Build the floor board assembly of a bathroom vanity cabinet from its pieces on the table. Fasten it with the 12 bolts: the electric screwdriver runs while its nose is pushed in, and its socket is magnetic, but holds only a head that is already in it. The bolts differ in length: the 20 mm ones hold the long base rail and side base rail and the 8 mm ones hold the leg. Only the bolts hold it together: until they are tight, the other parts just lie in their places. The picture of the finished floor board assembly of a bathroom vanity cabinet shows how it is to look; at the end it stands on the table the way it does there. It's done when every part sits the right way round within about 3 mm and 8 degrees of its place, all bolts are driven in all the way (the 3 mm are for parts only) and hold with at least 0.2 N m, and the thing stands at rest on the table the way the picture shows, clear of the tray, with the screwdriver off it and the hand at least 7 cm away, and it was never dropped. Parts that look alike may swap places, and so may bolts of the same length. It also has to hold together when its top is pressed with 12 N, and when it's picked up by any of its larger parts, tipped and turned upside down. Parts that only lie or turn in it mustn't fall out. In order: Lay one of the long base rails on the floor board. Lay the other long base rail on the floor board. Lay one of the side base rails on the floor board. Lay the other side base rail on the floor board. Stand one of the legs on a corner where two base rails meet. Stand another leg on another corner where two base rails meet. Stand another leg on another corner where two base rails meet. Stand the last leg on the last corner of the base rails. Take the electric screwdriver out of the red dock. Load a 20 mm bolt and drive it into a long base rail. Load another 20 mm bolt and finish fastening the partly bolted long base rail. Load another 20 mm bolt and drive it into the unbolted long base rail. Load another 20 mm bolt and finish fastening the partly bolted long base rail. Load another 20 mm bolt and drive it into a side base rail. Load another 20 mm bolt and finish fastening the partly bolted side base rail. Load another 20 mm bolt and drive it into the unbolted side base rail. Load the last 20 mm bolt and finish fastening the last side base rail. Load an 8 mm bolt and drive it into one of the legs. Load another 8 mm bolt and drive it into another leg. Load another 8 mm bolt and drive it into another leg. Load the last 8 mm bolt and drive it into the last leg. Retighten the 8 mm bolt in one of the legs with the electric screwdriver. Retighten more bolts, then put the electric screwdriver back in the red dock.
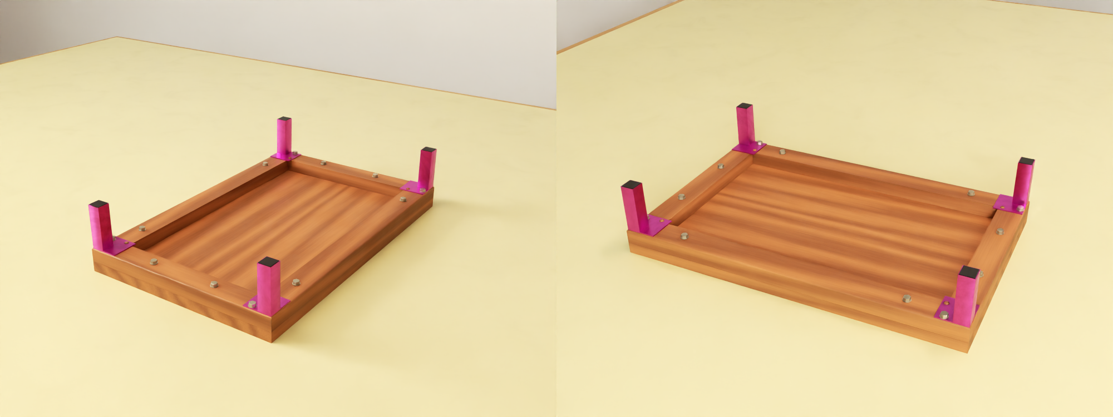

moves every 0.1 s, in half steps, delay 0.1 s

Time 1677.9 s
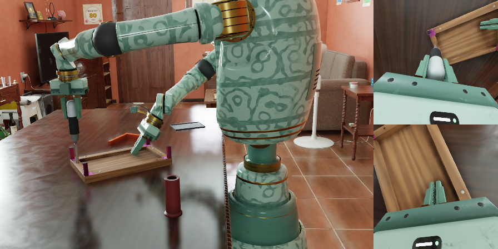C514 R444616591445582483470500595004e516546656 L400573564501600504600499492032e447508510

hold
hold
hold
hold
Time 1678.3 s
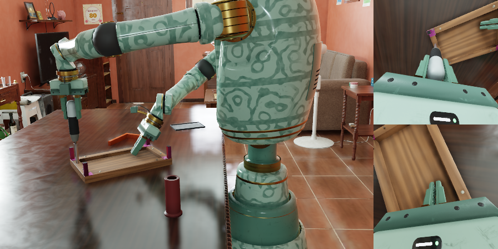C514 R444616591445582483470500595004e516546656 L400573564502600504600499492032e447508510

hold
hold
hold
hold
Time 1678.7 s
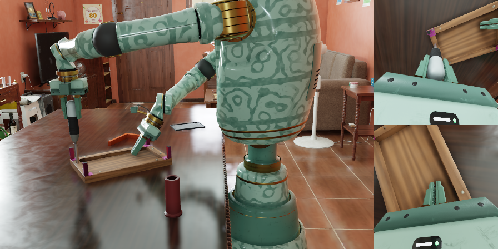C514 R444616591445582483470500595004e516546656 L400573564502600504600499492032e447508510

hold
hold
hold
hold
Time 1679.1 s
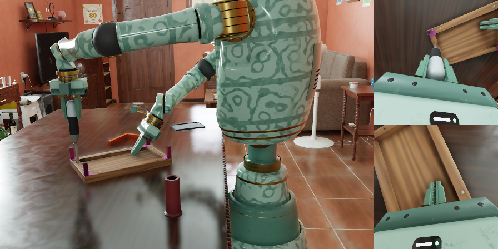C514 R444616591445582483470500595004e516546656 L400573564502600504600499492032e447508510

hold
hold
hold
hold
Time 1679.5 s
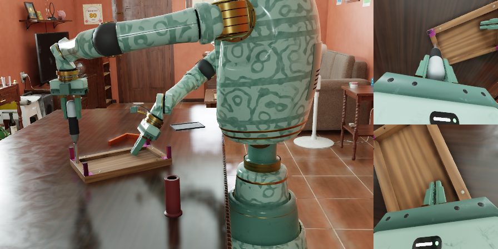C514 R444616591445582483470500595004e516546656 L400573564502600504600499492032e447508510

hold
hold
hold
hold
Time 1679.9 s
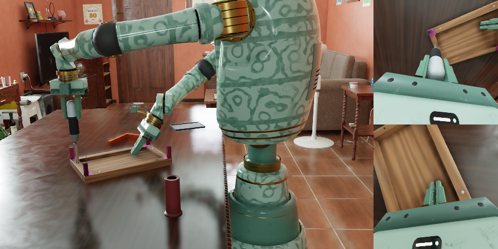C514 R444616591445582483470500595004e516546656 L400573564502600504600499492032e447508510

hold
L503512500
hold
L500512500
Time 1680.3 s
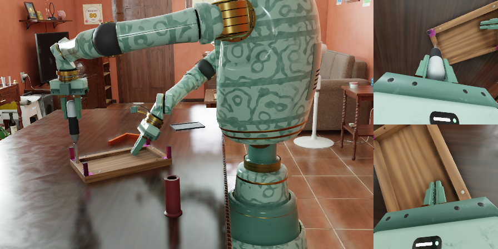C514 R444616591445582483470500595004e516546656 L400573564501600504600499492032e447508510

hold
hold
hold
hold
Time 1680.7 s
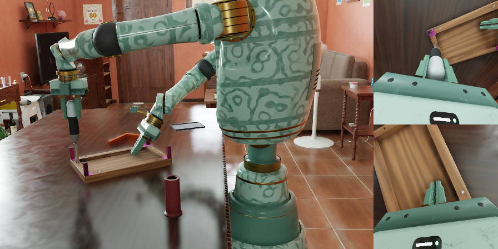C514 R444616591445582483470500595004e516546656 L400573564502600504600499492032e447508510

hold
hold
hold
hold
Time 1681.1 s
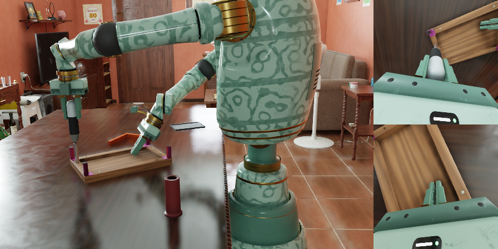C514 R444616591445582483470500595004e516546656 L400573564501600504600499492032e447508510

hold
hold
hold
hold
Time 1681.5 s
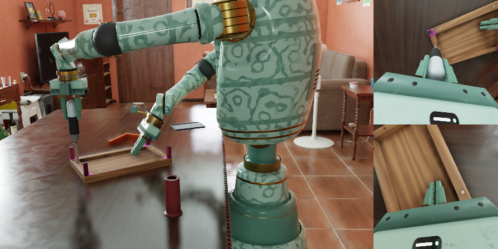C514 R444616591445582483470500595004e516546656 L400573564501600504600499492032e447508510

hold
R501498501
R501492501
R493482507
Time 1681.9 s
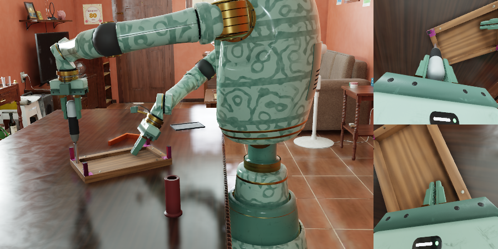C514 R444616591445582483470500595004e516546656 L400573564502600504600499492032e447508510

R484478515
R475480526
R469484534
R469490537
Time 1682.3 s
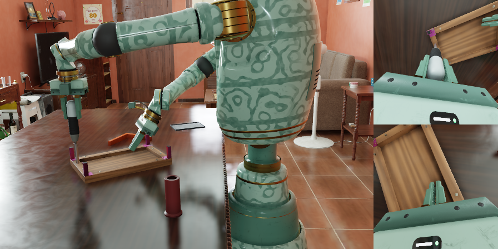C514 R441612594445582483470500595004e515543658 L400573564502600504600499492032e447508510

R472496531
R482504519 L503514500
R491510511
R497512506
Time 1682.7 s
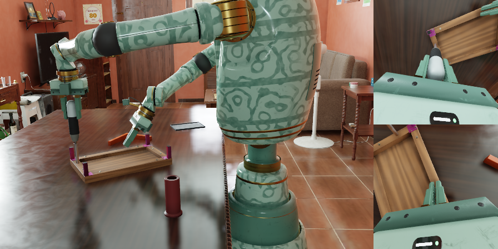C514 R436611600446582483470500595004e513540660 L400573564501600504600499492032e447508510

R499510501 L500514500
R500506500
R500504500
hold
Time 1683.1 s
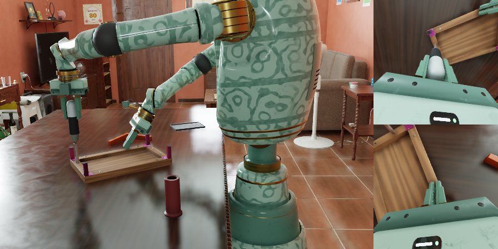C514 R435613601446582483470500595004e513541659 L400573564502600504600499492032e447508510

hold
hold
hold
hold
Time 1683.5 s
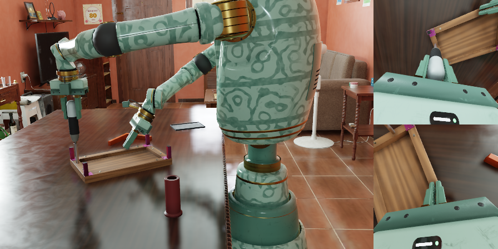C514 R436613601445582483470500595004e513541659 L400573564501600504600499492032e447508510

hold
hold
hold
hold
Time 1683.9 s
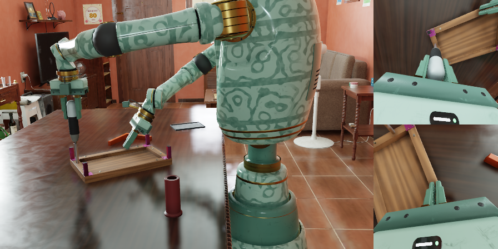C514 R436613601445582483470500595004e513541659 L400573564501600504600499492032e447508510

hold
hold
R500504500
L501504499
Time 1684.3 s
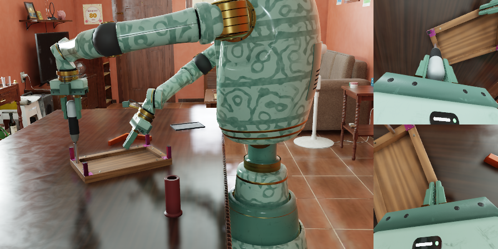C514 R436613601445582483470500595004e513541659 L400573564501600504600499492032e447508510

L503470500
L504436502
L514424503
L529436508
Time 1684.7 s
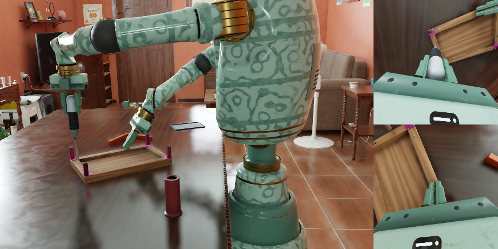C514 R436613601445582483470500595004e514541660 L400567564501600504600499492032e447505509

R500502500 L550458516
L568478521
L581488523
L588492525
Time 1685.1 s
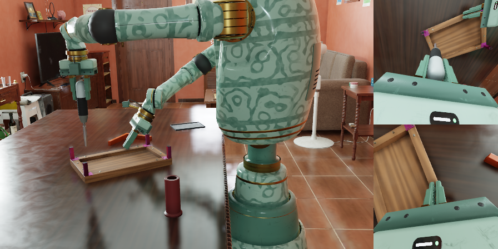C514 R435613601446582483470500595004e514541660 L410557567501600504600500492032e447499504

L589494527
L589494527
L592494527
L594496528
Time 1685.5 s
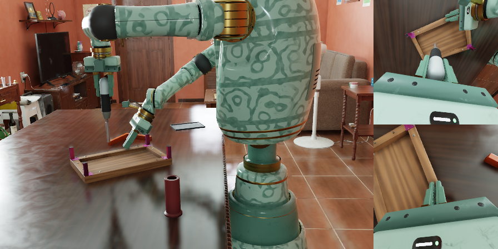C514 R435613601445582483470500595004e513541660 L429556573501600504600500492032e447497503

L591496528
L591496528
L591496528
L591496528
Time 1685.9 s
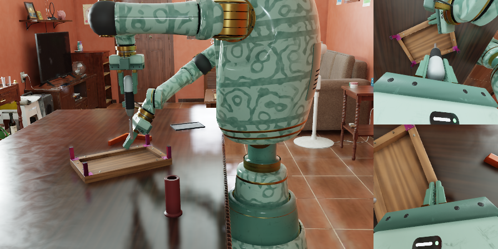C514 R435613601445582483470500595004e513541660 L449556579501600504600499492032e447495507

L585500525501500499500
L573508520
L550520514
L529530508
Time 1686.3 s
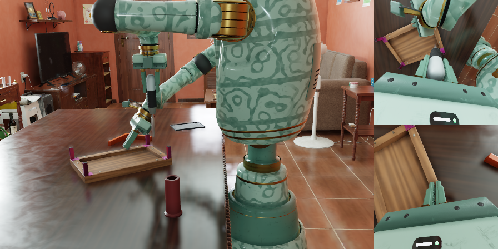C514 R435613601445582483470500595004e513541659 L467556584501600505600500492032e446493515

L515538502
L504536499
L501528499
L500514497
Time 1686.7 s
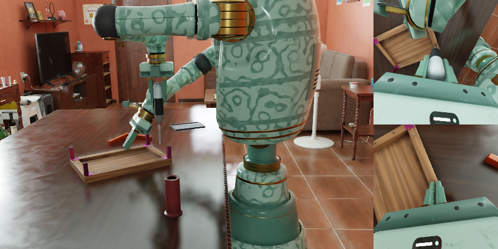C514 R435613601445582483470500595004e513541660 L471564585501600505600499492032e446498518

L501504499
L500500500
hold
hold
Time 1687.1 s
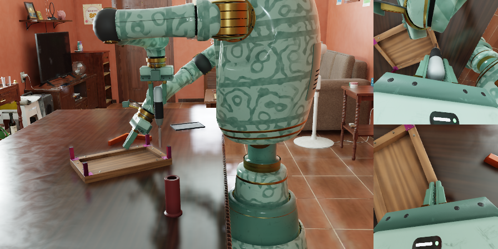C514 R435613601445582483470500595004e513541660 L471567585501600505600499492032e446499518

hold
hold
hold
hold
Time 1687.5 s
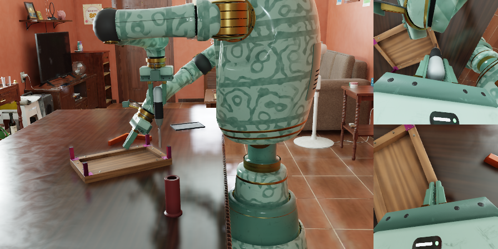C514 R435613601445582483470500595004e513541660 L471567585501600505600499492032e446499518

hold
hold
hold
hold
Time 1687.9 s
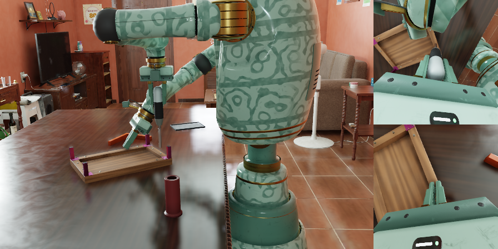C514 R435613601445582483470500595004e513541660 L471567585501600505600499492032e446499518

hold
hold
hold
hold
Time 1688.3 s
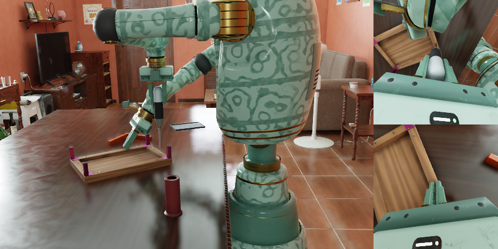C514 R435613601445582483470500595004e513541660 L470567585501600505600499492032e446499518

hold
hold
hold
hold
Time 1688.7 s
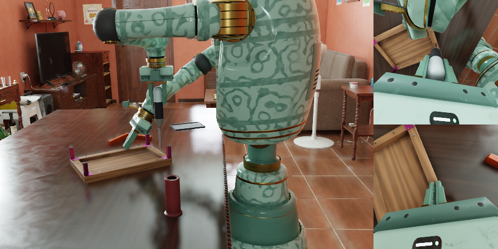C514 R435613601445582483470500595004e513541660 L470567585501600505600499492032e446499518

hold
hold
hold
hold
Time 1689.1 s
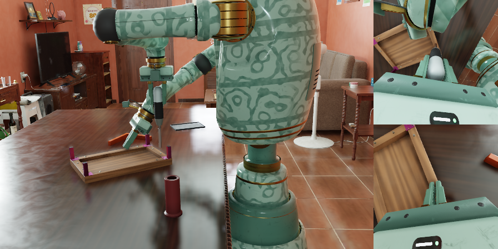C514 R435613601445582483470500595004e513541660 L470567585501600505600499492032e446499518

hold
hold
hold
hold
